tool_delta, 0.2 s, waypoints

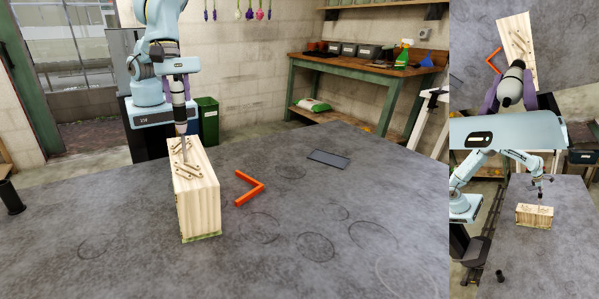R -131 161 559, 8 96 -26, -96 0 -29, 33. Base. Camera 521, -1 48 88, 100 2 0

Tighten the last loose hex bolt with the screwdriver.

R498499507500499500488
